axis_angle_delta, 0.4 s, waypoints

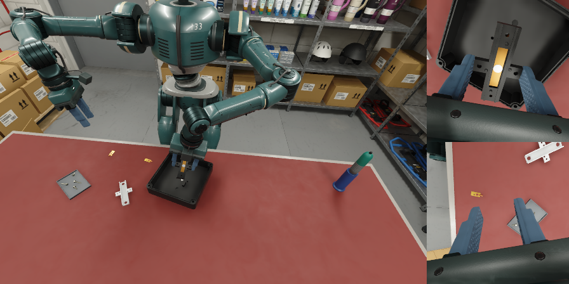R 418 -267 249, 0 21 -98, 96 29 6, 40. L 485 65 138, -2 -22 -98, 0 98 -22, 58. Base. Camera 899 171 677, -70 -2 -71, -8 100 5

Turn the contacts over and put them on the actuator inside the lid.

right position: -0.8 -2.5 0.8; rotation: -0.97 -0.02 0.24 12.3
left position: 0.3 1.2 -2.6; rotation: 0.65 -0.13 -0.74 18.7; gripper: 4.8
base: 0.0 0.0 0.0
